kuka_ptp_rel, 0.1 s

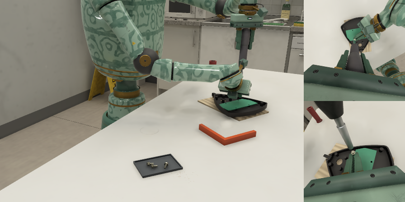R joints 38 1 -29 60 91 -82 126, 509 45 54, 0 81 -58, 100 0 0, 4. L joints 75 14 -62 85 120 -140 62, 508 61 244, 0 0 -100, -80 -60 0, 35. Torso joints 349. Base. Camera 777 -1150 455, -46 82 -34, 87 49 0

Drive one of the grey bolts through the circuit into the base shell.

R: PTP_REL {A1 0.02, A2 -0.17, A3 -0.03, A4 -0.33, A5 -0.12, A6 0.22, A7 -0.26}
R: GRIP(0.4)
L: GRIP(24.3)
